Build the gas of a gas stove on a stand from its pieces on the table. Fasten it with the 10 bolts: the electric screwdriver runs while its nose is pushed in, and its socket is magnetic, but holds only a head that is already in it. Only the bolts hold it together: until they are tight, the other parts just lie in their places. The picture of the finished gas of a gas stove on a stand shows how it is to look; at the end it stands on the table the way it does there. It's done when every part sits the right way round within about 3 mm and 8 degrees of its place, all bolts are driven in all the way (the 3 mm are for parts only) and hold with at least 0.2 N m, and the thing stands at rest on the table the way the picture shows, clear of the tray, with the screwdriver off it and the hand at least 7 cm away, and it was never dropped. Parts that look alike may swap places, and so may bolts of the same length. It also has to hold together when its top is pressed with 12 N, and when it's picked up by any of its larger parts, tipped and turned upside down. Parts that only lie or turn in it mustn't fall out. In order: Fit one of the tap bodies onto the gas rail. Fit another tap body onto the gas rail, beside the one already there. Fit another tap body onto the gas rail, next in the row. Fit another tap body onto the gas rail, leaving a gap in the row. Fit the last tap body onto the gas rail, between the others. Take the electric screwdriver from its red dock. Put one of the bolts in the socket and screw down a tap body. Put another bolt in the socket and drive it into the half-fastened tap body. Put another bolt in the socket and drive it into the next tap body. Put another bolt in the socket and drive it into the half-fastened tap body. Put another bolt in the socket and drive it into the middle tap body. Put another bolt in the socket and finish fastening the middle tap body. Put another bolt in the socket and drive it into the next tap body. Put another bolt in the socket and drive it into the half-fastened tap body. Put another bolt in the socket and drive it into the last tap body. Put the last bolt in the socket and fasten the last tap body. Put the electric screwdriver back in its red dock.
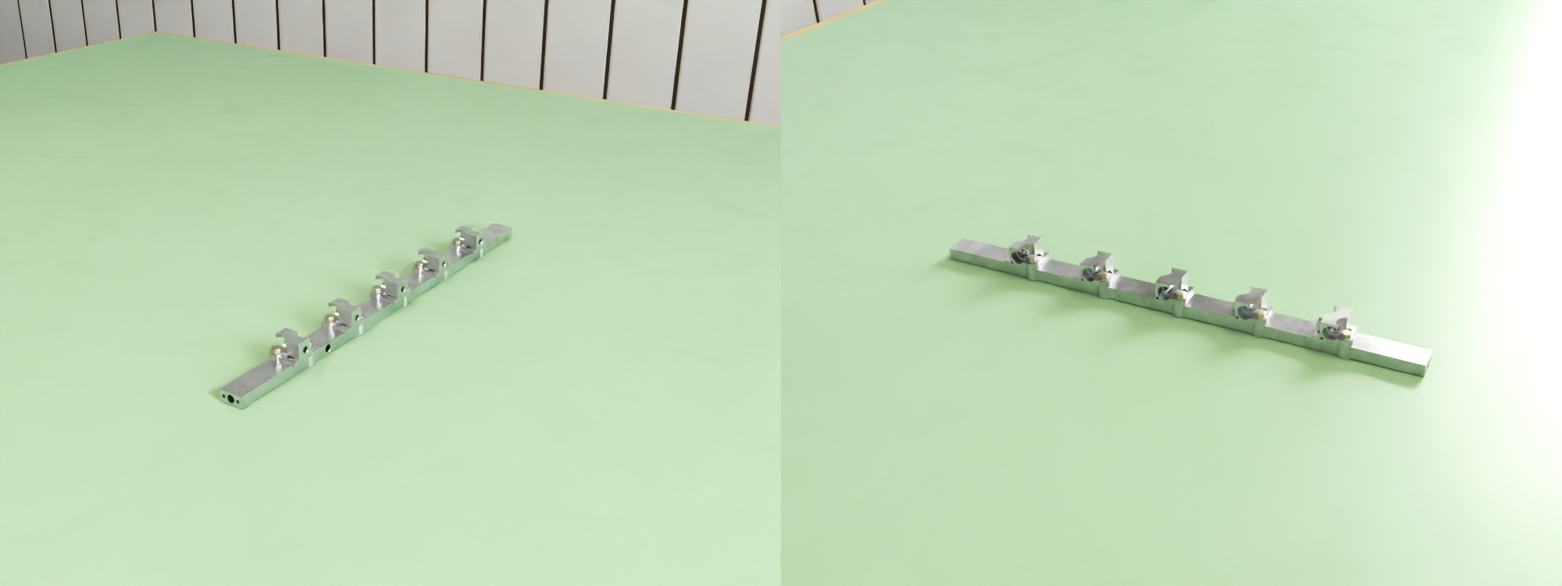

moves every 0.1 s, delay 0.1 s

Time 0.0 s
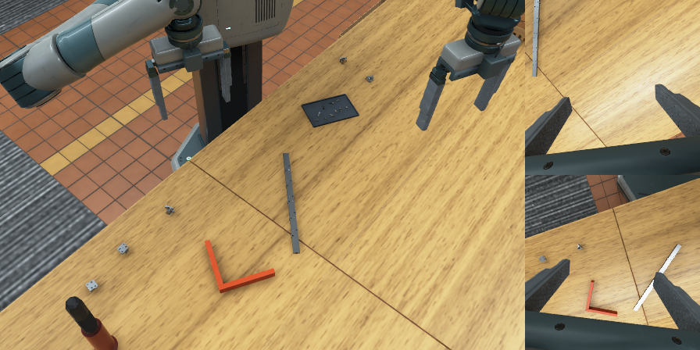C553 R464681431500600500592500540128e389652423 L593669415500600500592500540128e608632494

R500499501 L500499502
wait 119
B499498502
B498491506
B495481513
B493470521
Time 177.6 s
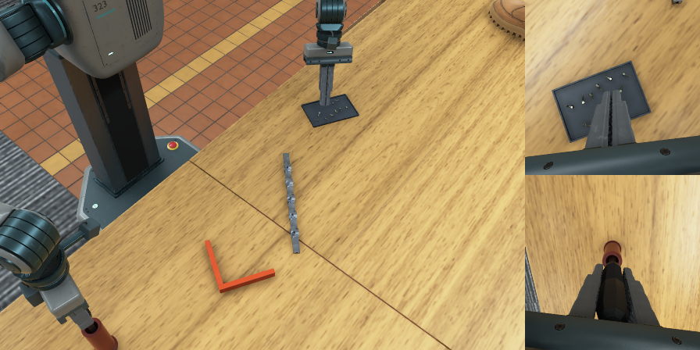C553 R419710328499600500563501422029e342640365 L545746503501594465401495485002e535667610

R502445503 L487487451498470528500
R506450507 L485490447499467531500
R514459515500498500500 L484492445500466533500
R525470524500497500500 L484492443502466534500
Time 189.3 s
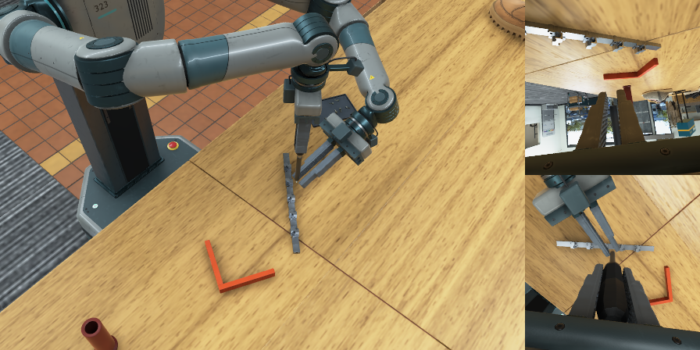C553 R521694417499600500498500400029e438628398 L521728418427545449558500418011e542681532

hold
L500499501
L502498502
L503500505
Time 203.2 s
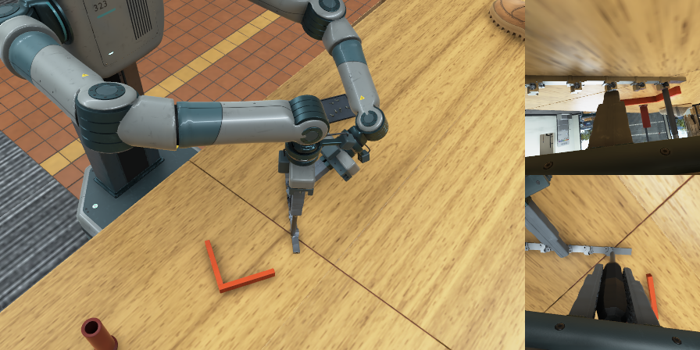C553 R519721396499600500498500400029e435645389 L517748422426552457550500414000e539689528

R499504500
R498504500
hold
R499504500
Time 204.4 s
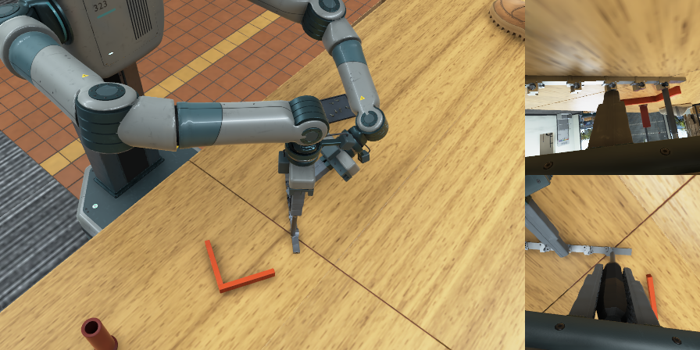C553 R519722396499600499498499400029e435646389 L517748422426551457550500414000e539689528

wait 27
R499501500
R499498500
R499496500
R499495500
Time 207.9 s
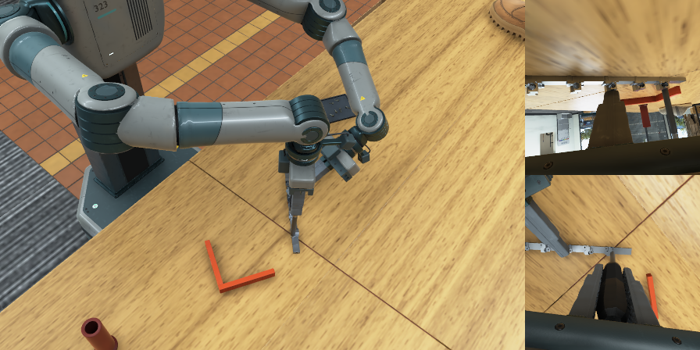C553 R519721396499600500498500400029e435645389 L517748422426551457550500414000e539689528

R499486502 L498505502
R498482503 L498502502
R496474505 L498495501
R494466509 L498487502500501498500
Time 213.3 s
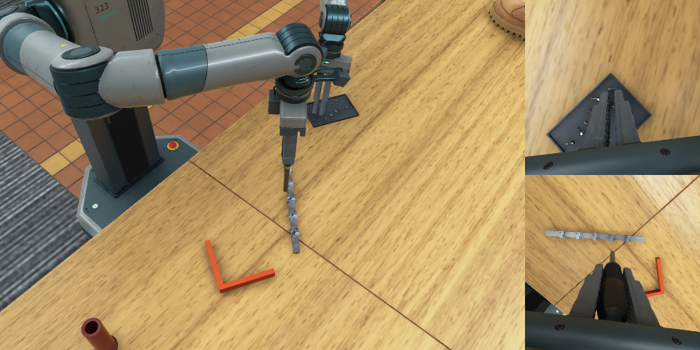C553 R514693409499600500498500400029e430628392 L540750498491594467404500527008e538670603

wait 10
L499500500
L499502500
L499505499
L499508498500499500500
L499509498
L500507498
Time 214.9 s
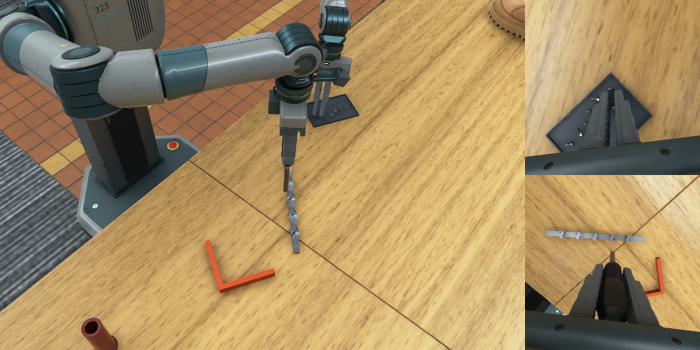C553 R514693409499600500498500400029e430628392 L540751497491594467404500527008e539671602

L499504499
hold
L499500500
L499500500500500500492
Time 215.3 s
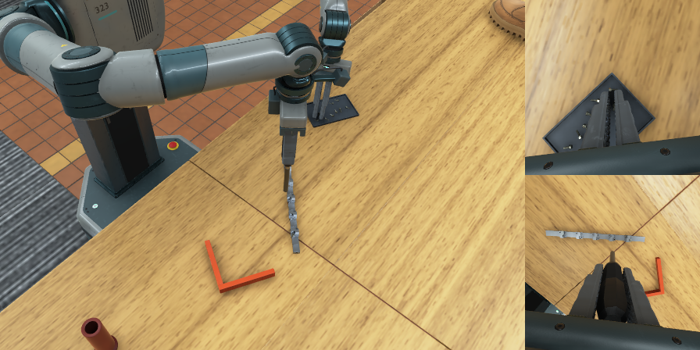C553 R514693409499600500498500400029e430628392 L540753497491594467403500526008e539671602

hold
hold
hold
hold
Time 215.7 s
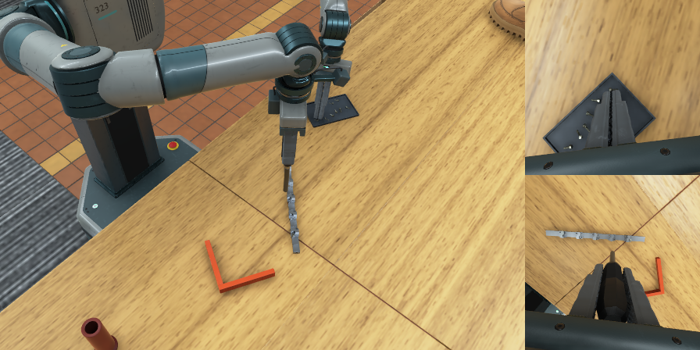C553 R514693409499600500498500400029e430628392 L541753497491594467403500526002e539672602

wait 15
L498499500
L498496501
L498491500
R499497500 L499484499500499500500
L498478496500496502500
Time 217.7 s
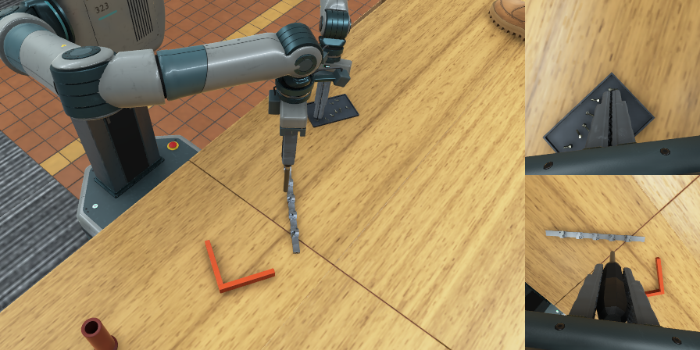C553 R514694409499600500498500400029e430628392 L540753497491594467403500526002e539671602

L496474488500491506500
R499498501 L493475479500485511500
L490480468501477518500
L487484458502470523500
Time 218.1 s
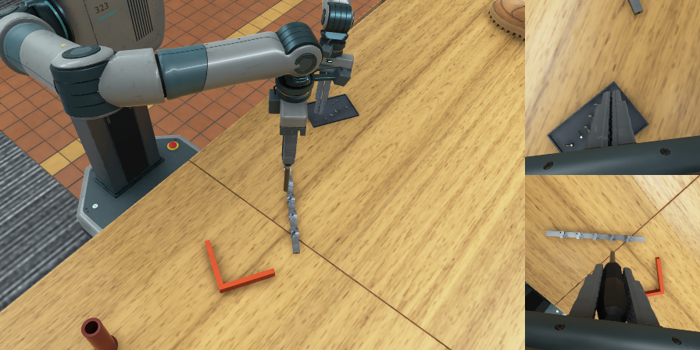C553 R514693409499600500498500400029e430628392 L539746493488593466402493516002e539670601

L484488451503465527500e512503460
L483489447504462530500
L484489444506461532500
L484490442508461533500
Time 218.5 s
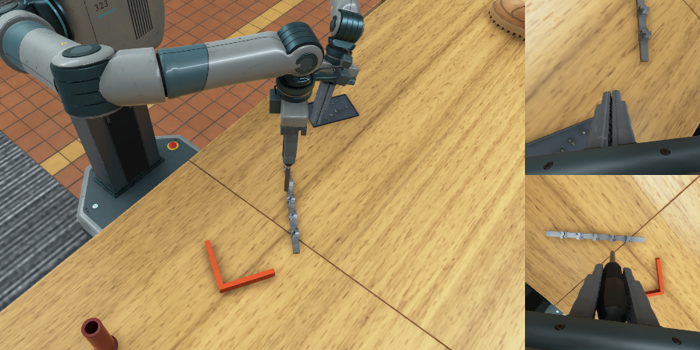C553 R514693409499600500498500400029e431627392 L536742479474589462408465480002e543670590

L484491441510461534500
L483491441511462534500
L481492442513463535500e505510449
L480491443514465535500
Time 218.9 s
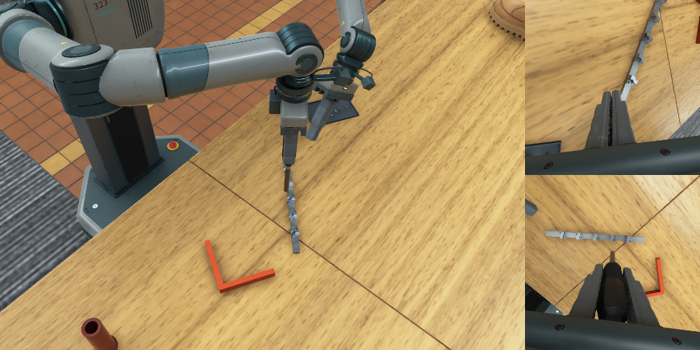C553 R514693409499600500498500400029e431627391 L531740461460581457442441444002e546673575

L481491445516466536500
L484489445518468536500
L485488444520469537500
L486487443521471537500
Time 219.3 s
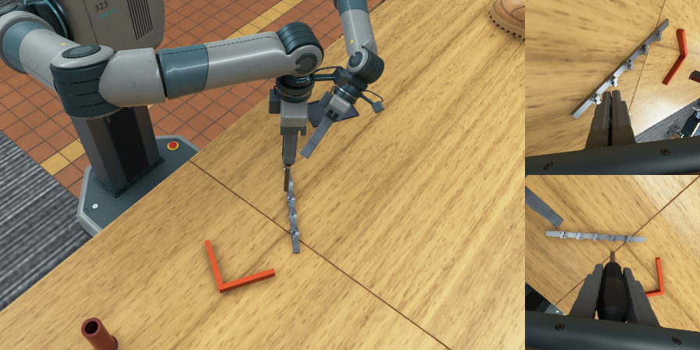C553 R514693409499600500498500400029e431627392 L526738444446570453490439421002e547676561

L486487443523472537500
L485488443524474537500
L484488444524476536500
L484489447523479533500
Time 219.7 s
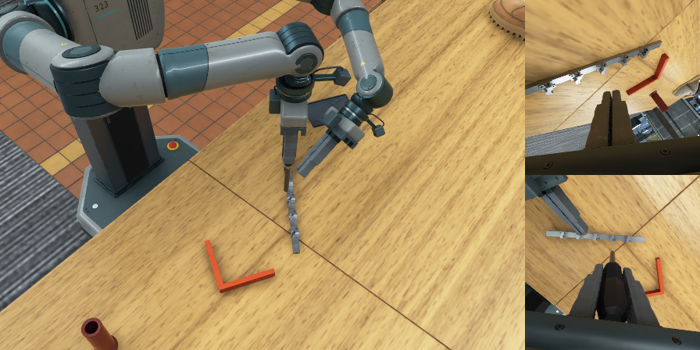C553 R514693409499600500498500400029e431627392 L523734427435558451534465413002e545679543

L485489455519483527500
L486491466515488520500
L488493478509492513500
L491495488
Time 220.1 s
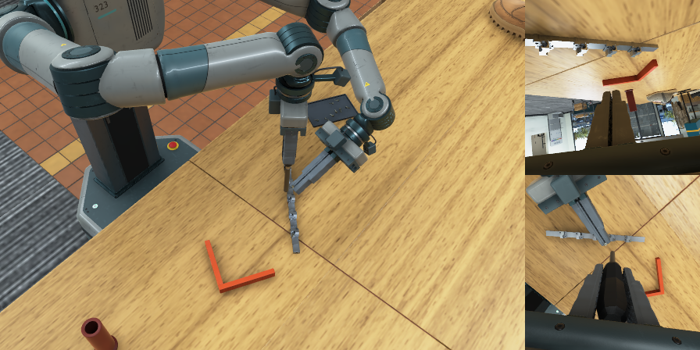C553 R514693409499600500498500400029e431627392 L519732413428547450555496417002e541682528

L494496494
hold
hold
L498499501500500500500
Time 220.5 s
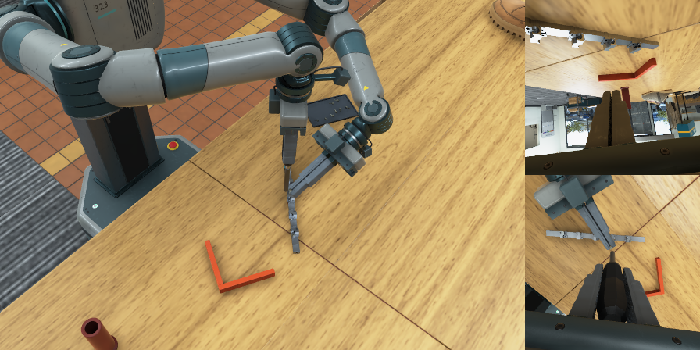C553 R514693409499600500498500400029e430627392 L517731411427546449558500418002e540683525

hold
L499499501
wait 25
L498499500
L494498499
L491498498
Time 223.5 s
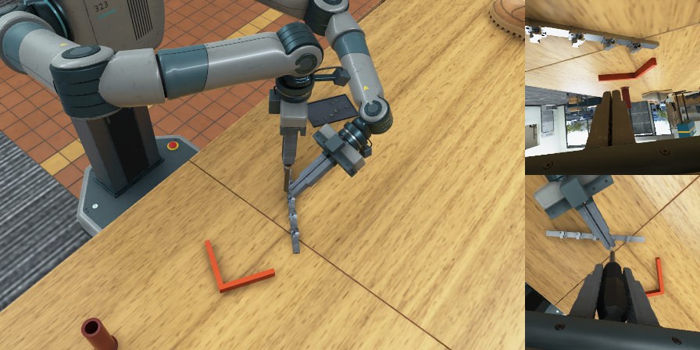C553 R514693409499600500498500400029e431627392 L517731411427546449558500418002e540683525

L491496498
L493495499
hold
hold
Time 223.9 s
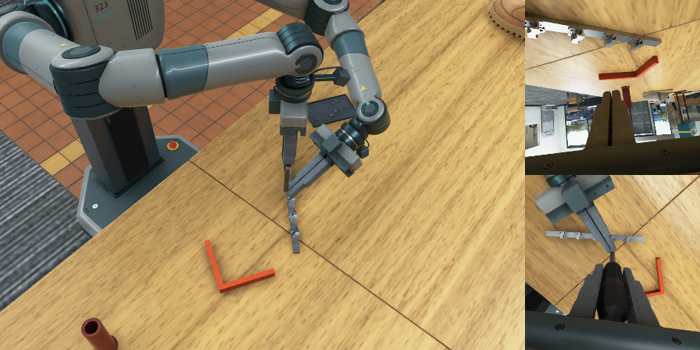C553 R514693409499600500498500400029e431627392 L515730410427546449558500418002e540682525

hold
hold
L499498500
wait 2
R498499500
R497500501
hold
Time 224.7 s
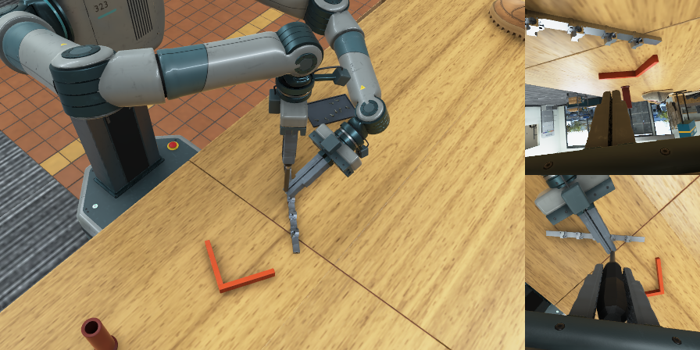C553 R514693409499600500498500400029e430627392 L515730410427546449558500418002e540682525

R497500502
R499500501
R500500500
R500500501
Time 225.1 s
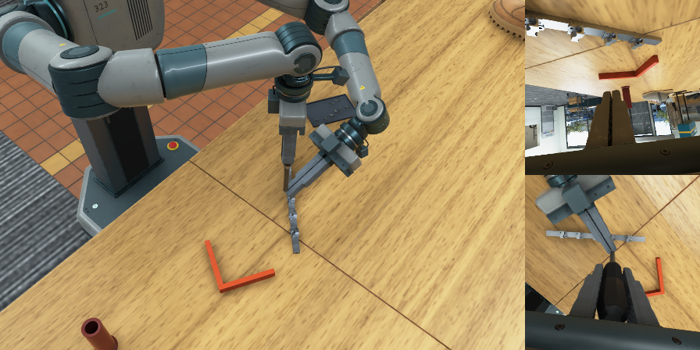C553 R513693409499600500498500400029e430627391 L515730410427546449558500418002e540682525

R499500502
R499500502
R500499501
R500499501
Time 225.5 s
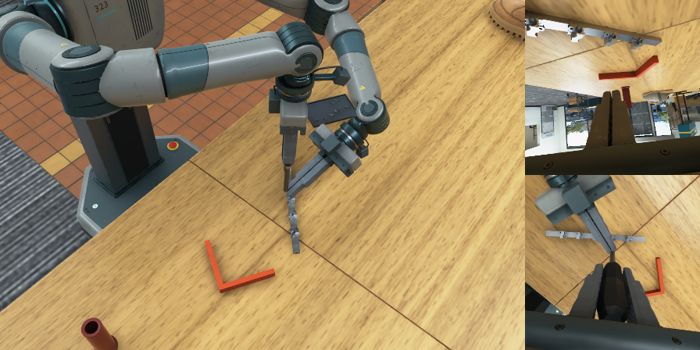C553 R514693410499600500498500400029e431627392 L515730410427546449558500418002e540682525

R500500502
R499500501500494499500
R499500500500486499500
R499499500500479500500
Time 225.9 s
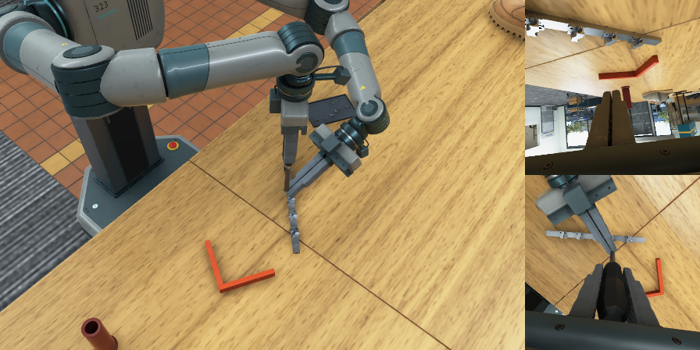C553 R514693410499600500501500400029e431627392 L515730410427546449558500418002e540682525

R499499500500475500500
R499499501500473500500
R498499502500472500500
R498499501500472500500
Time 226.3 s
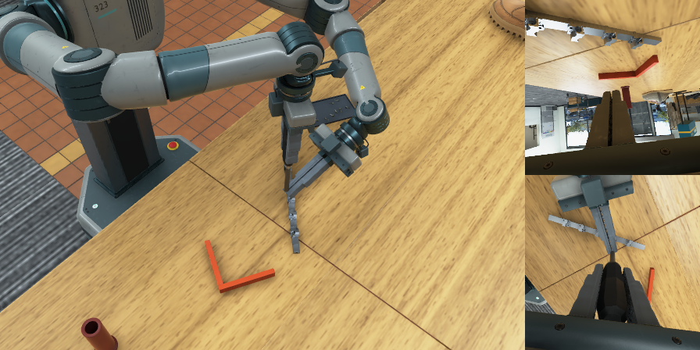C553 R514693410499600500526500403029e431629391 L515730410427546449558500418002e540682525

R498499500500473500500
R498499499501473500500
R499499499501473500500 L499499501
R500500500501473500500
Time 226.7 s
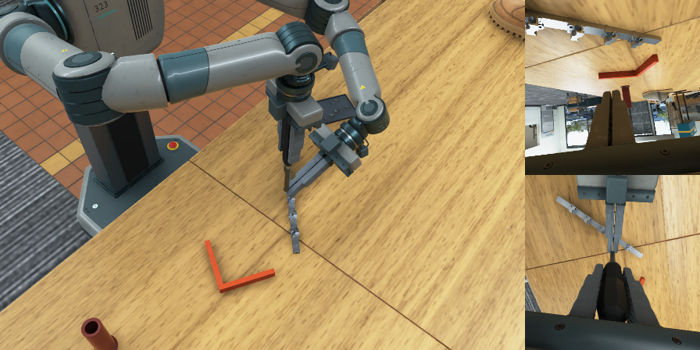C553 R514694410499600500553500415029e431630391 L515730410427546449558500418002e540682525

R500500501500473500500
R500500501500473500500
R499500502500472499500
R499499501500472499500
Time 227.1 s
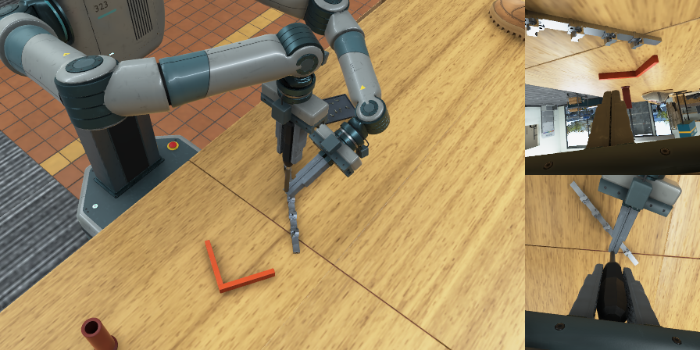C553 R514694410499600500575501433029e431632391 L515730410427546449558500418000e540682525

R498499500500473499500
R499499500500479500500
hold
R499499500
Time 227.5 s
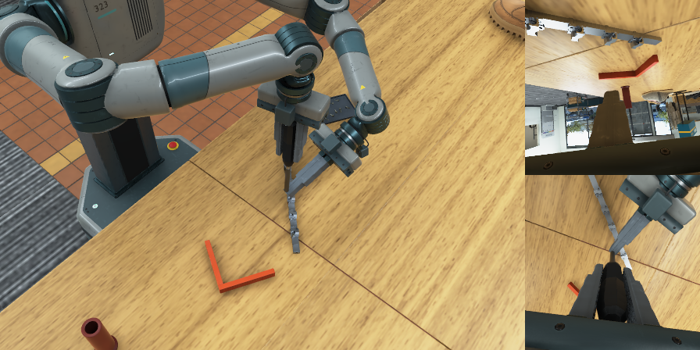C553 R514694410500600499590500456029e431633390 L515730410427546449558500418000e540682525

hold
hold
hold
Re505524497
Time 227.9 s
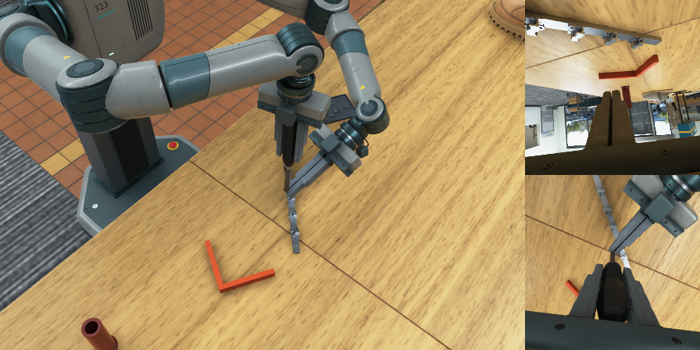C553 R514694410499600500591501458029e432633390 L515730410427546449558500418002e540682525

R498499500
R497500499
R498500498
R499499498
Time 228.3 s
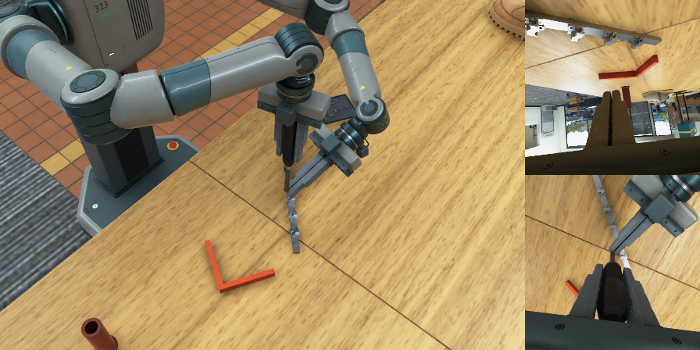C553 R514694410500600500591500458029e432638389 L515730410427546449558500418002e540682525

R501499499
R502499501
R501500503
R498500504499500499500
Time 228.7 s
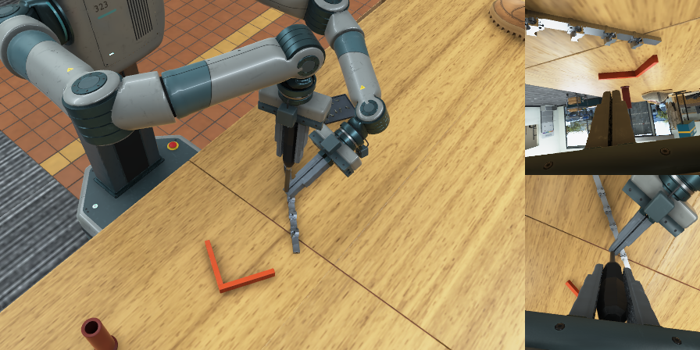C553 R514694409499600500591501458029e433639389 L515730410428546449558500418002e540682525

R496499503
R495499500
R497499498
R499500497
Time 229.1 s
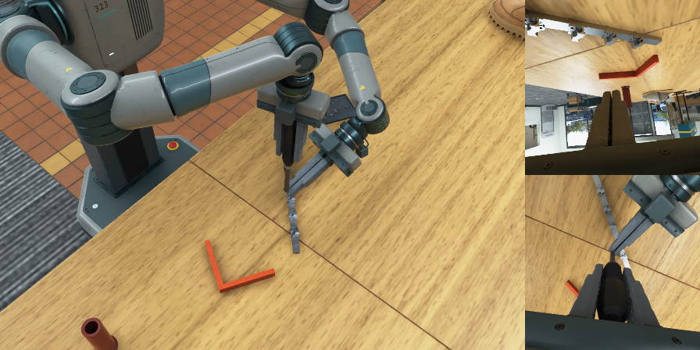C553 R514694410500600499591500458029e432639389 L515730410427546449558500418002e540682525

R500500498500504500500
R501499500500512500500
R500499501499520500500
R500499502499525500500
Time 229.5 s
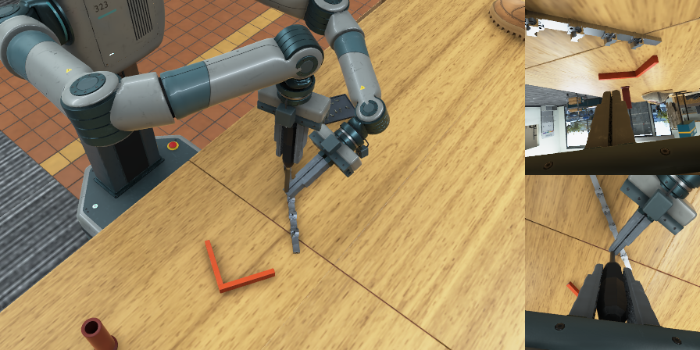C553 R514694409499600500588501453029e432639389 L515730410427546449558500418000e540682525

R499499502499527499500
R498499502499527499500
R498499501500527499500
R498499500500527499500
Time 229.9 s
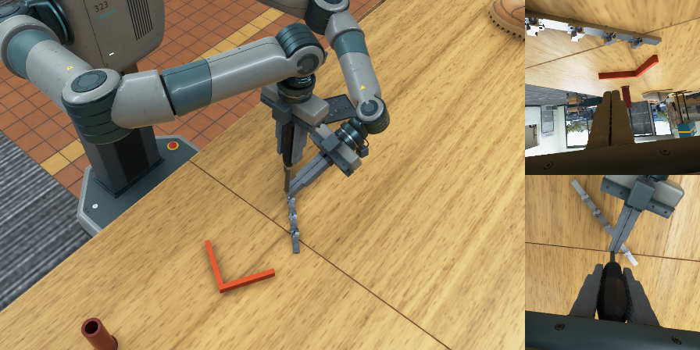C553 R514694410499600499572500430029e433638389 L515730410427546449558500418001e540682525

R498499500500527499500
R499499499500527499500
R500499500500527499500
R500499500500527500500
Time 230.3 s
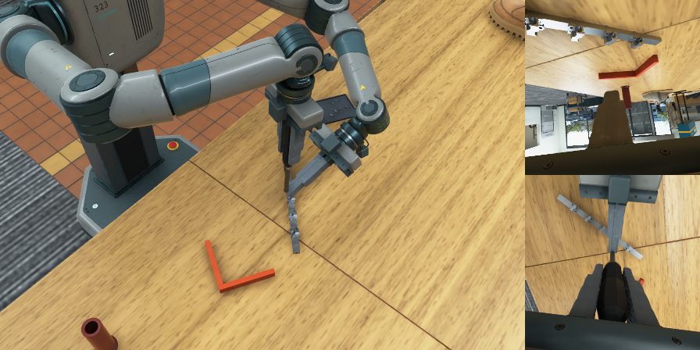C553 R514694409499600500549500413029e432638389 L515730410427546449558500418000e540682525

R500500501499528500500
R499500502499528499500
R498499502499527499500
R498499501499527499500
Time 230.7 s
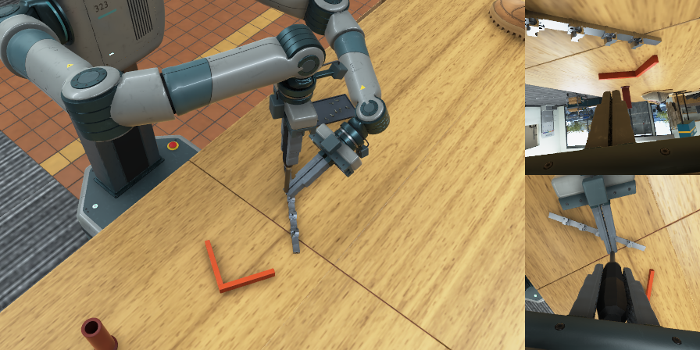C553 R514694410499600500522500402029e433637390 L515730410427546449558500418002e540682525

R498499500500523499500
hold
R499499500500508500500
hold
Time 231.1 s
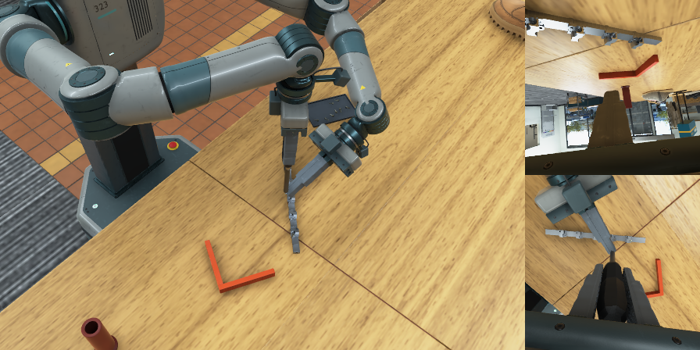C553 R514694410499600500500500400029e432636389 L515730410427546449558500418000e540682525

hold
hold
hold
Re504518499
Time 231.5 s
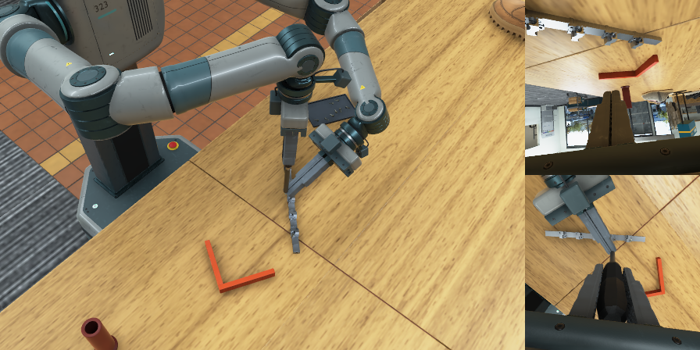C553 R514694409499600500498500400029e432636390 L515730410427546449558500418001e540682525

hold
hold
hold
L499498501500500501514
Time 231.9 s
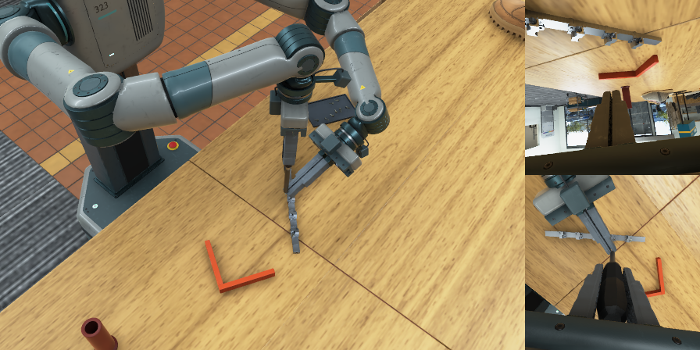C553 R514694410499600500498500400029e433640389 L515730410427546449558500418002e540682525

R499499501 L498498501500500500509
hold
hold
hold
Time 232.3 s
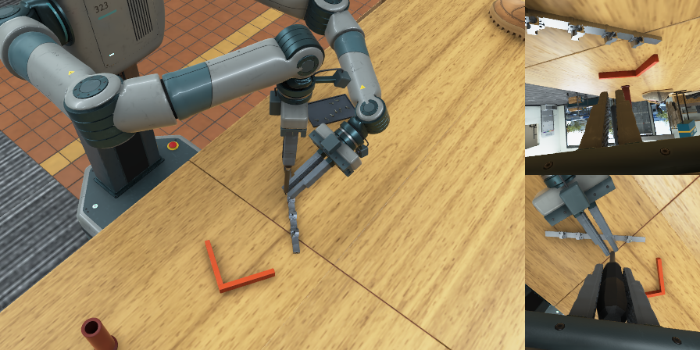C553 R514695410499600500498500400029e433640389 L515730410427546449558500418011e540682525

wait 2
L500499501
L502498502
L505500507
L507504512501501499503
R500501499 L507512519502503498500
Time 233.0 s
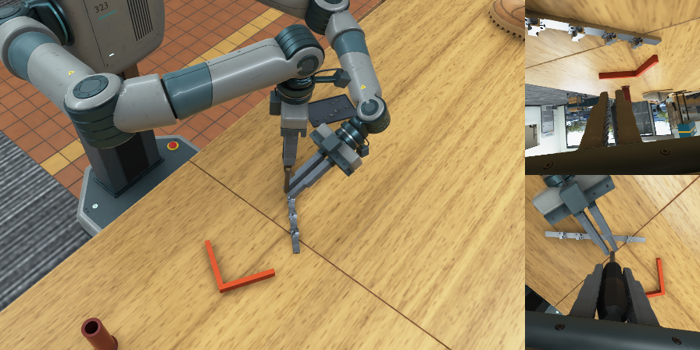C553 R514695410499600500498500400029e433640389 L515730411427546449558500418011e540682526

R503506496 L505520523503505496486
R507516490 L503528526503506496500
R511527484500500499500 L500534525503506495500
R514536480 L499533521502505496500
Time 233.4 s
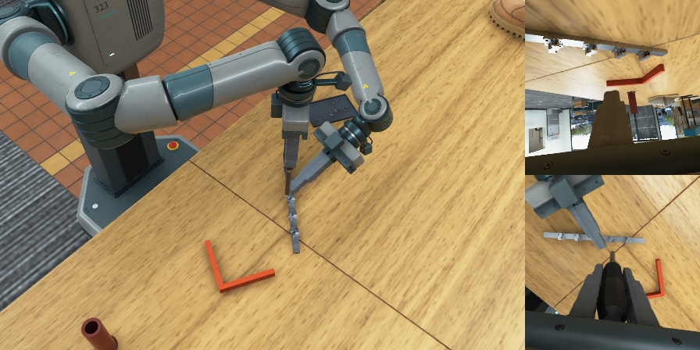C553 R515696409499600500498500400029e434642389 L517735417427549453555500416000e541683528

R514542478 L498528515
R511541480 L497520509501502498500
R507537484 L498513505
R504528490
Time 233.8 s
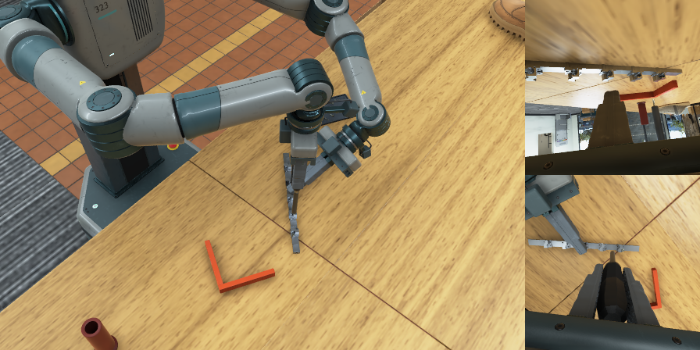C553 R520709402499600500498500400029e436649390 L517744422427552457551500414000e540686530

R501518495 L498503501
R500510498
R499504500
hold
